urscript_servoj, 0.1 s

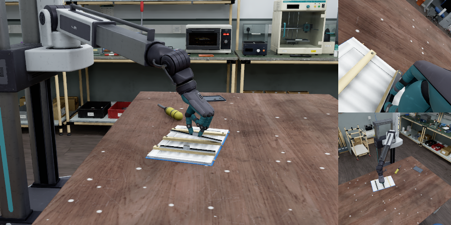R joints 45 81 284 14 -60 -35, 653 -533 801, -21 5 -98, 95 -24 -21, 0, tips 15 30 121, 16 59 121, 7 32 73, -8 29 66, -17 31 59. Torso joints 645. Base. Camera 660 -1649 1165, -8 96 -26, 100 8 0
servoj([0.7779, 1.4083, 0.284, 0.2405, -1.0436, -0.6100])
rq_move(254)
set_thumb([0.015, 0.030, 0.121])
set_index([0.016, 0.059, 0.121])
set_middle([0.007, 0.032, 0.073])
set_ring([-0.008, 0.029, 0.066])
set_little([-0.017, 0.031, 0.059])
set_torso([0.645])
set_base([0.000, 0.000, 0.0000])

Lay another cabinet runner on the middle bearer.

servoj([0.7808, 1.4048, 0.281, 0.2506, -1.0321, -0.6180])
rq_move(255)
set_thumb([0.016, 0.039, 0.119])
set_index([0.017, 0.053, 0.120])
set_middle([0.007, 0.033, 0.074])
set_ring([-0.008, 0.029, 0.065])
set_little([-0.016, 0.031, 0.060])
set_base([0.000, 0.000, -0.0001])
